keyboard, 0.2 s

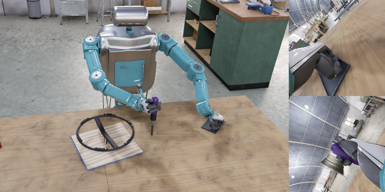R 134 736 1147, 88 -40 -24, -28 -2 -96, 0, tips 67 95 78, 21 30 77, 5 28 63. L 492 1095 1439, 8 100 4, -87 9 -49, 0, tips 18 -41 105, 19 -56 106, 6 -43 65. Base. Camera 1093, 3 52 85, 100 -5 0

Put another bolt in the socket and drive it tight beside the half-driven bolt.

L> thumb 0 -2 0 middle 0 -1 -1
